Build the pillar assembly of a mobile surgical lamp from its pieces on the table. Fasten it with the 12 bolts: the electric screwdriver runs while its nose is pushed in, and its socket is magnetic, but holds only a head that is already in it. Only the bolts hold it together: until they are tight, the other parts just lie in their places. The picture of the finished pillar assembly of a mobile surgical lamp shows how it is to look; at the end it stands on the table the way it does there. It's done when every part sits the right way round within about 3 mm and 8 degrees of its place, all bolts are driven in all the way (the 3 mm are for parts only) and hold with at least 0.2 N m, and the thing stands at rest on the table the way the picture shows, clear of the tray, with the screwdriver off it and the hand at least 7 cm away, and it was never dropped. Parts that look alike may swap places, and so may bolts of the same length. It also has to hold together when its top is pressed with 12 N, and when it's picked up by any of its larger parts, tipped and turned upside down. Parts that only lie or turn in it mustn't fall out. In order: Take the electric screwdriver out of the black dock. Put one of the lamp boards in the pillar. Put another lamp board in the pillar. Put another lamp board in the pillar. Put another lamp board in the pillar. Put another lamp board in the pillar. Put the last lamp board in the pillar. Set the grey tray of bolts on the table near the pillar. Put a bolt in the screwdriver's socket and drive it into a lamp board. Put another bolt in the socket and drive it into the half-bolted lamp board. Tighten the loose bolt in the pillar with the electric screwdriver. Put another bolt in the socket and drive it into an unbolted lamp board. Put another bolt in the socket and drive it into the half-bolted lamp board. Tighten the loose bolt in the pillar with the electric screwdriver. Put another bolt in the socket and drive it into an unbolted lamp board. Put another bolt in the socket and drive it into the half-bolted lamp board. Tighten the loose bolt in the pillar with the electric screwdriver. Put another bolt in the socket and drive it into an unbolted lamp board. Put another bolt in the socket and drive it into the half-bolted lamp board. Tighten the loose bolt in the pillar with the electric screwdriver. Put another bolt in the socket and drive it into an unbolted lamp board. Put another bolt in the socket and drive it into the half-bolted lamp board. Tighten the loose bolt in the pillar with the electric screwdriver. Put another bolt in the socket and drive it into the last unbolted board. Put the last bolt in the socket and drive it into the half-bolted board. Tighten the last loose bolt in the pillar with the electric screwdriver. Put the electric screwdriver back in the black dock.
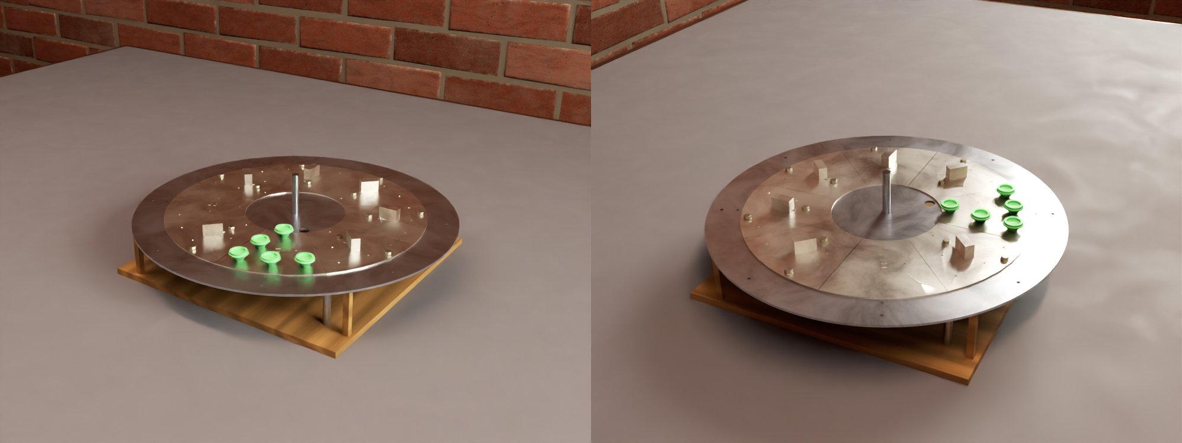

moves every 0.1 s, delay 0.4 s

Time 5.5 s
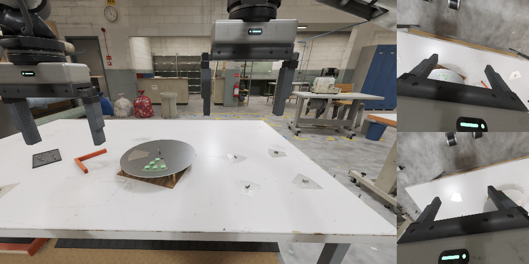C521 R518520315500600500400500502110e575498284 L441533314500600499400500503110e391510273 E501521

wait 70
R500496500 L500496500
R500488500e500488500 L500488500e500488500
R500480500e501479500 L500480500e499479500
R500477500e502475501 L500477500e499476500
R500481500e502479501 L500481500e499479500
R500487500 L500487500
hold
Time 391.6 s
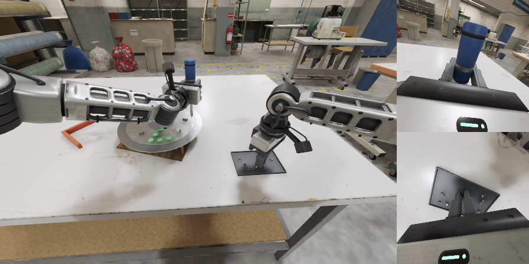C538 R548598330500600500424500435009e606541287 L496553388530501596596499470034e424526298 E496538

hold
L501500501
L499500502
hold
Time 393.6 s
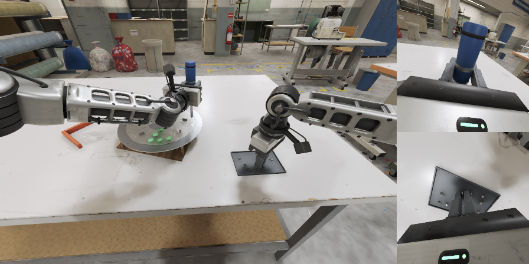C538 R548598330500600500424500435009e606541287 L496554388530501595595500470034e424527298 E496538

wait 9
R500501500500500500492
L499501500
L500502500
L500504500
L500505500
L500506500
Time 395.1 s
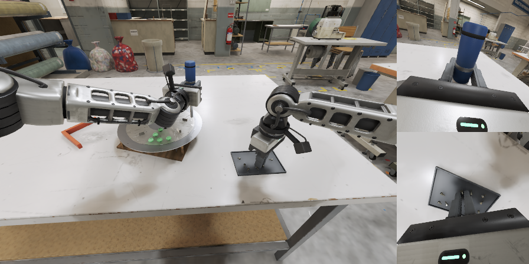C538 R548598330500600500424500435001e606541287 L496554388530501595595500470034e424527298 E496538

L500506500
R500499500
R500497500500501500500
R500492500500507500500 L500505500
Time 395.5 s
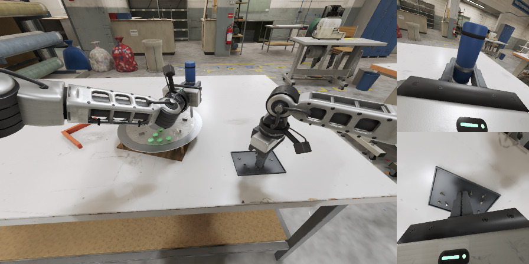C538 R548598330500600500424500435002e606541287 L496554388530500596596499470034e424528298 E496538

R500487500500513500500
R499481501500522500500
R498478501500530500500 L500505500
R495477499499537500500
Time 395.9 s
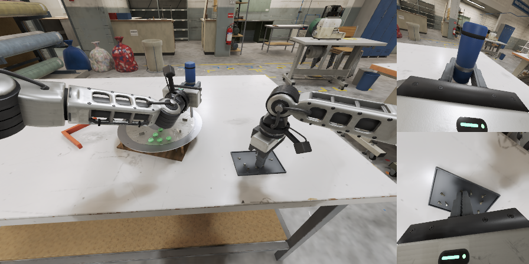C538 R548598330500600500423500436002e606541287 L496554388530500596596500470034e424528298 E496538

R492478498499541500500e495489505
R488479497500543500500 L500505500
R485481496500543500500
R483481495499543500500
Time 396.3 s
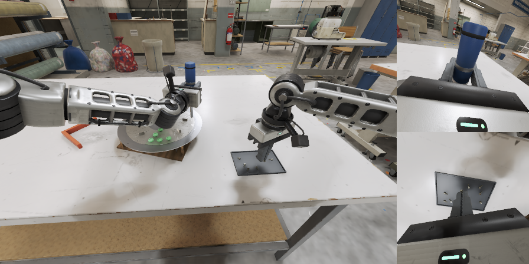C538 R547589330500600500405500468002e605538288 L496554388530500596596499470034e424528298 E496538

R482480494499543500500 L500503500
R482480494500543500500 L500501500
R482481495500543500500 L500499500
R483481496500543501500e489487507 L500499500
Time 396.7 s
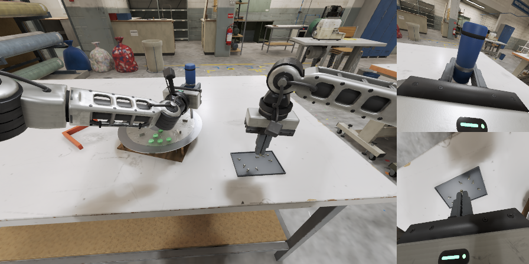C538 R542582328500600500404500530002e602535291 L496556388530500596596500470034e424529298 E496538

R484482496500543500500
R484482495500543500500
R483482495500542500500
R484483496500539501500
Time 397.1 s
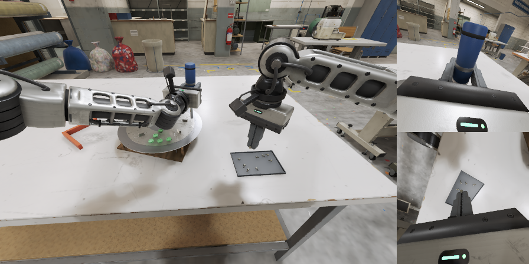C538 R534573326500600499440500580002e597531295 L496555388530500596596500470034e424528298 E496538

R486486496500534501500
R491490497500525500500
R494493498500516500500
R497497499500508500500
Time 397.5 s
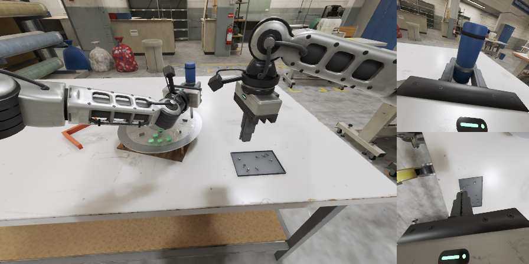C538 R527565324500600500498500600002e592526297 L496555388530500596596500470034e424528298 E496538

hold
hold
hold
hold
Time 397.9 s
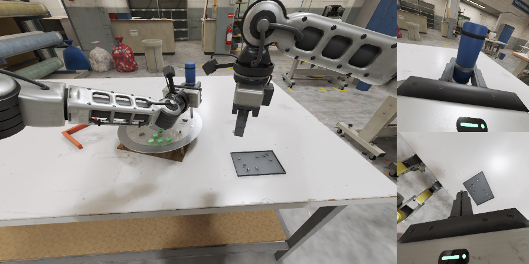C538 R524561323499600500530500595002e590524298 L496555388530500595595500470034e424528298 E496538

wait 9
L498501500499500499500
L497501501499500497500
L495502501498500496500
L494502502498500494500
L492502502497500493500
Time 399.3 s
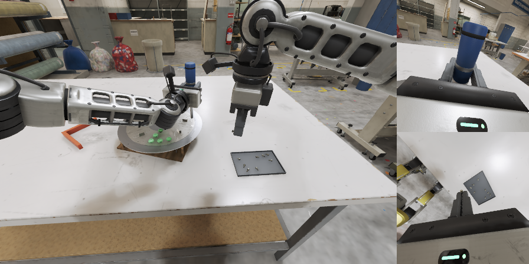C538 R524561323499600500531500595002e590524298 L496555388530500595595500470034e424528298 E496538

L491502502497500492500
L491502502497500491500
L491502503497500491500
L491503503497500492500
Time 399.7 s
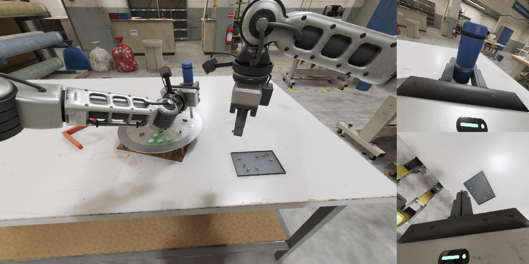C538 R524561323499600500531500595002e590524298 L494555388530500596595492471034e421530297 E496538

L491503503497500491500
L491504503497500491500
L492504502497500492500
L494503502497500493500
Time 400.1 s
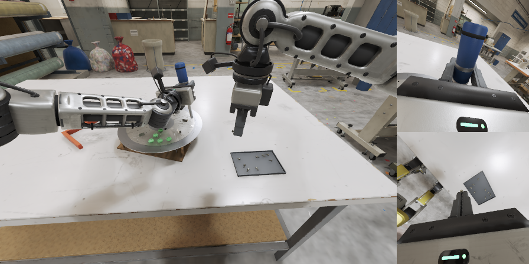C538 R524561323499600500531500595002e590524298 L490555390530500596593479471034e418533296 E496538

L496502501498500495500
L498499501499500497500
L499496500499500498500
L499488500
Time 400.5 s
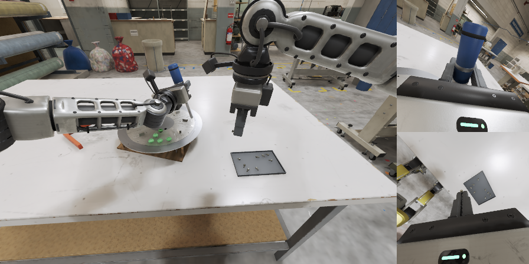C538 R524561323499600500531500595002e590524298 L486556391529500596590467472034e415536295 E496538

L500480498
L499475493499500496500e494483497
L499479487498500493500
L498483477496500487500
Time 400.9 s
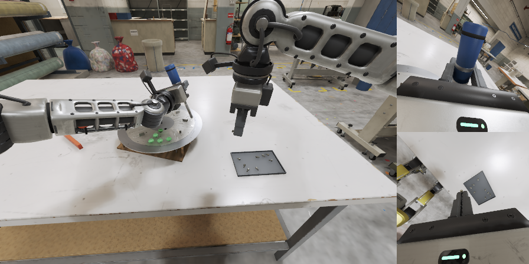C538 R524561323499600500531500595002e590524298 L485557391529501596589463473034e415535295 E496538

L498491467494500481500
L498497458493501477500
L498501452492501474500e477515486
L497503450492500472500
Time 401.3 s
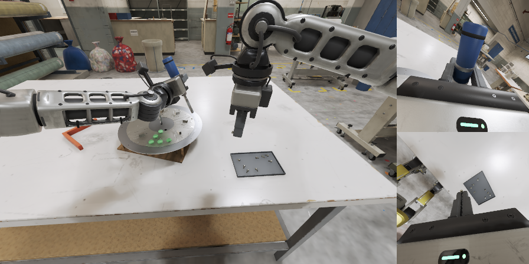C538 R524562323499600500531500595002e590524298 L485549387530501595586455474034e410532293 E496538

L498504451492500472500
L499505454492500473500e485520488
Re499498499 L501506457493500475500
L506505464494500481500
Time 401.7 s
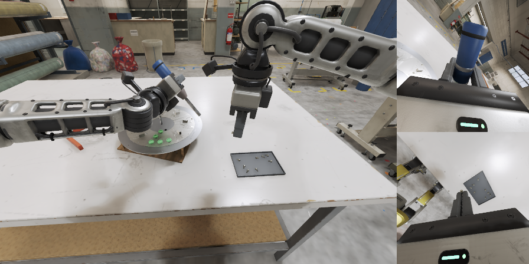C538 R524562323499600500531500595002e590524298 L484547368531501595564426480034e400537287 E496538

L510503473496500486500
R500501500 L515504483498501492500
L516504491
L513503495500500499500
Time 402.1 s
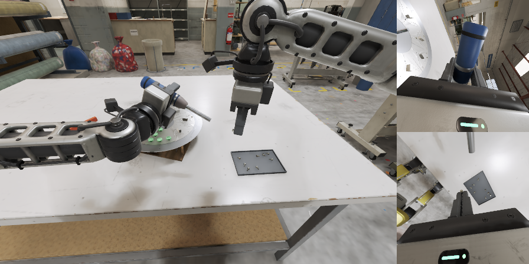C538 R524560323499600500531500595002e590522298 L483548349531501595533406490034e396543283 E496538

L509502497
hold
L501500500
hold
